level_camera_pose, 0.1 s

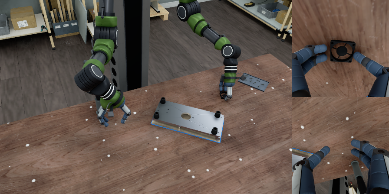R -111 771 692, 0 100 0, -99 0 -10, 48, tips 0 -33 146, 12 32 146, -12 32 146. L 433 918 1018, 0 100 0, 0 0 -100, 54, tips 0 36 134, 12 -36 135, -12 -35 134. Base. Camera 1683, 1 68 73, 100 -2 0
R472693423500600500401500490048t500500500i500500500m500500500 L608729505500600500500500400054t500500500i500500500m500500500 B500500500

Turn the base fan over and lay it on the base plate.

Ri500499500 L608730505500600500500500400053t500499500
